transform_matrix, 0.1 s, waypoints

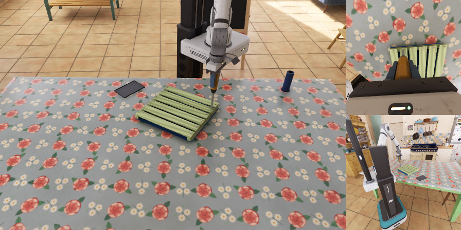R 332 -396 954, -1 0 -100, 21 -98 0, 30. Base. Camera 957 -1316 1672, -54 55 -64, 72 69 0
matrix: 0.978 0.208 -0.006 0.332 0.208 -0.978 -0.005 -0.396 -0.007 0.003 -1.000 0.954; gripper: 0.030
base: 0.000 0.000 0.000

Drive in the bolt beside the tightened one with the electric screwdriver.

matrix: 0.978 0.208 -0.005 0.332 0.208 -0.978 -0.002 -0.396 -0.006 0.001 -1.000 0.948; gripper: 0.009
base: 0.000 0.000 0.001
